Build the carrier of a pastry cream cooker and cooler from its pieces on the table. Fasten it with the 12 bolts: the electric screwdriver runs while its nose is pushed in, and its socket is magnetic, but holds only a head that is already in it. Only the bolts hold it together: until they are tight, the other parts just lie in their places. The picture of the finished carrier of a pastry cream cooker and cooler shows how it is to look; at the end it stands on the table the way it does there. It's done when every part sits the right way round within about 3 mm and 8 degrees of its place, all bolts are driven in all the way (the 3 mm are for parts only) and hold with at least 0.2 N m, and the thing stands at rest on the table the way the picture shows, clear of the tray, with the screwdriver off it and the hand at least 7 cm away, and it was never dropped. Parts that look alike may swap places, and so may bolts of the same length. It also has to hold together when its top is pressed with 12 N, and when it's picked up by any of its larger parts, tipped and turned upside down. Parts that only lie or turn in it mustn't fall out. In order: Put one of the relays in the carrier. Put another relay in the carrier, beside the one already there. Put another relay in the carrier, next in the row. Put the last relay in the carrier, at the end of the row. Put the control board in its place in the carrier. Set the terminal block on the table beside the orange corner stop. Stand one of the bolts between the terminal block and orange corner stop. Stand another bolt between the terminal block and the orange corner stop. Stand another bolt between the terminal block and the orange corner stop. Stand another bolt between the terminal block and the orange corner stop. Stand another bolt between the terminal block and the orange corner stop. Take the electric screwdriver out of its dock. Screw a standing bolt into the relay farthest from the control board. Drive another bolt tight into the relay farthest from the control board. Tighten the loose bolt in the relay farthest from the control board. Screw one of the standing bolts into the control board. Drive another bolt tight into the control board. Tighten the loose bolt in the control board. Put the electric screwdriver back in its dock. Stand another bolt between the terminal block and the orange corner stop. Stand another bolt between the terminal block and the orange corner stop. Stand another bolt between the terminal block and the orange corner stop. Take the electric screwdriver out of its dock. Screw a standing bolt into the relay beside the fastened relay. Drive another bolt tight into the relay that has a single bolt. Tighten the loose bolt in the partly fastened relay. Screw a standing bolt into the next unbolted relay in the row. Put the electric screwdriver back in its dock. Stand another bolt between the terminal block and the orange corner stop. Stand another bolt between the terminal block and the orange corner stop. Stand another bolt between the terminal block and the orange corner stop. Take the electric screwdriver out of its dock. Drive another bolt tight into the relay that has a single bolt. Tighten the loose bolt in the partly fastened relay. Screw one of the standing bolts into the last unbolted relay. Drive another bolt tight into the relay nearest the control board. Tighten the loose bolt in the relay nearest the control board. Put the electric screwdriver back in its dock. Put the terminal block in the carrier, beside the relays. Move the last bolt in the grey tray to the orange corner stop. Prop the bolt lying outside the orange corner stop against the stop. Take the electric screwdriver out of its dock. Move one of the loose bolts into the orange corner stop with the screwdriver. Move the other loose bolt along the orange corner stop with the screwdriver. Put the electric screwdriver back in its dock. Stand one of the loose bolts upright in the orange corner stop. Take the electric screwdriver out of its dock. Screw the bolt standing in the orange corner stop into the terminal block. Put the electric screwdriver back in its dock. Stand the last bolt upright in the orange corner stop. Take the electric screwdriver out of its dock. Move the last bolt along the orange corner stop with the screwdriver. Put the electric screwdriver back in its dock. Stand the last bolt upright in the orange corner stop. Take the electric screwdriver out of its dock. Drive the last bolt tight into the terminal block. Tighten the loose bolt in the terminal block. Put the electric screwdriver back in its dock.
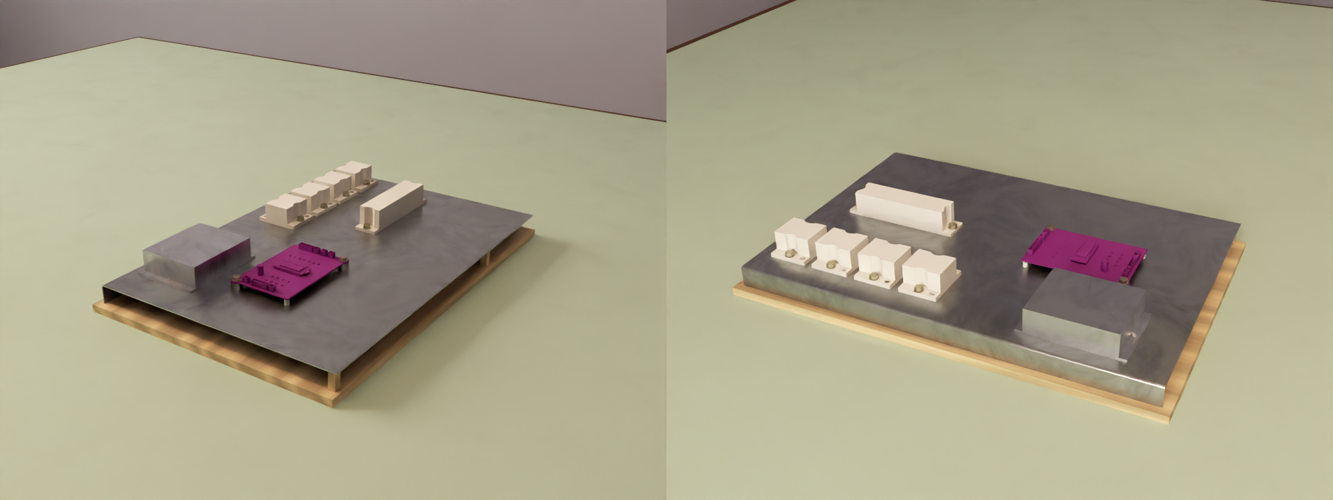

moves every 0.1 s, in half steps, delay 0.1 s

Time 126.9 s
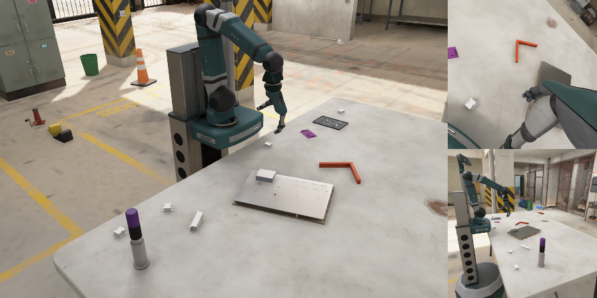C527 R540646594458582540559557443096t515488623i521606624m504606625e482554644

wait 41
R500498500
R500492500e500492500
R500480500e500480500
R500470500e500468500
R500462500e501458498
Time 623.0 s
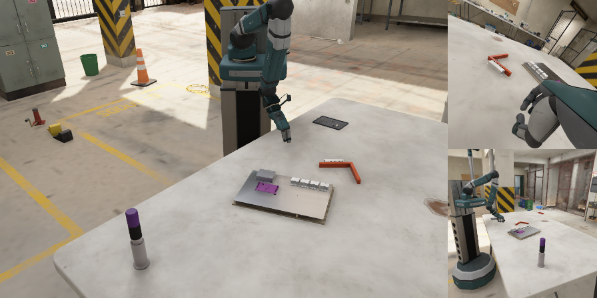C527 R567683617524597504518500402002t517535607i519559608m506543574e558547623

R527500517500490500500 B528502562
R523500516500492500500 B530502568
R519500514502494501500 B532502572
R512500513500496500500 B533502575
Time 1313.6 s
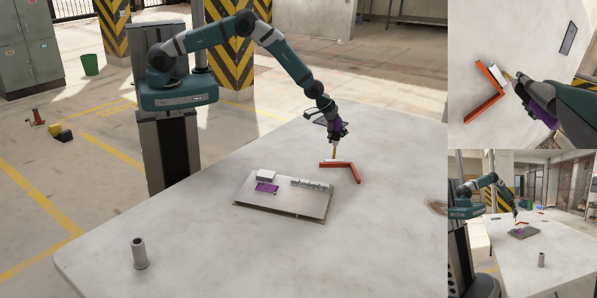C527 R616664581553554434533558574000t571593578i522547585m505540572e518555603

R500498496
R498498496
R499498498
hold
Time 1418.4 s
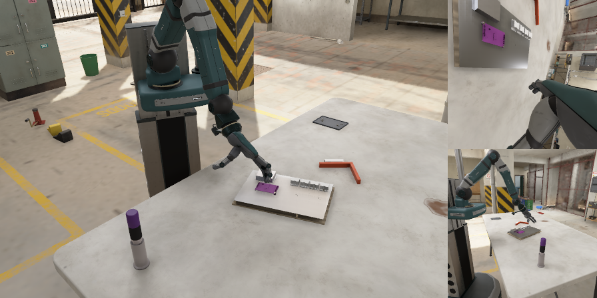C527 R511651500476571434596529497096t515464606i521630607m504631608e473524565

R574508574507492488500
R571506577507492488500
R571506577507492488500
R570506579510492489500
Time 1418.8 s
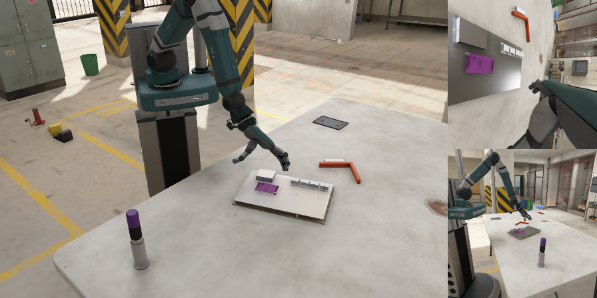C527 R529653517487577437598520504096t515464606i521630607m504631608e482525572

R568508582510492489500
R564508583510492489500
R561506586510492489500
R557504589510492491500
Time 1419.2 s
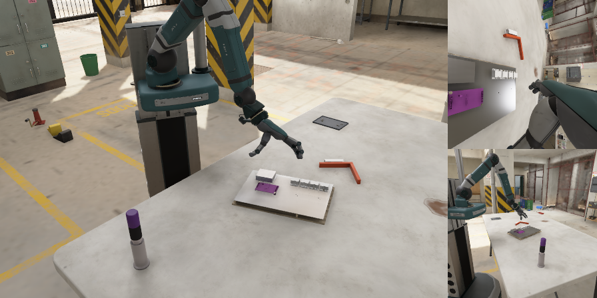C527 R543655535497581442599512511096t515464606i521630607m504631608e489525579

R556504591512492491500
R554504592512492491500
R550506593512492491500
R546506593513492493500
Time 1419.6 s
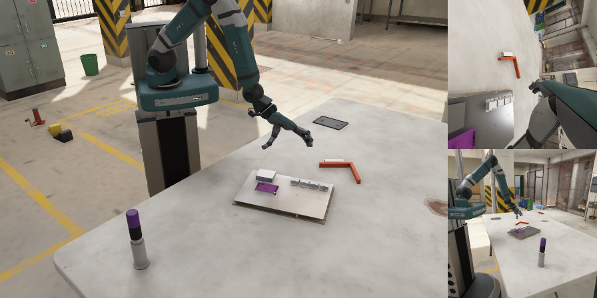C527 R553656551504585448599505516096t515464606i521630607m504631608e493526586

R542506594513492493500
R541506597513492493500
R541504599513492493500
R540504601513492495500
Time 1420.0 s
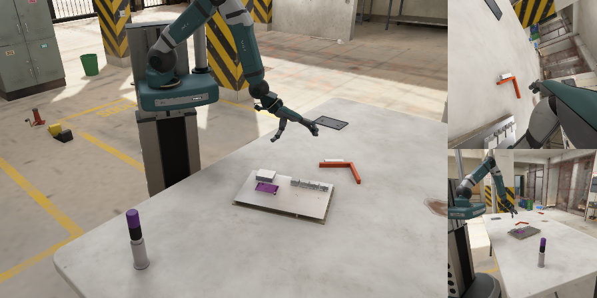C527 R563657571512589456598498522096t515464606i521630607m504631608e498527594

R538506600513492495500
R533506599513492495500
R527504600513492495500
R524506601516494496500
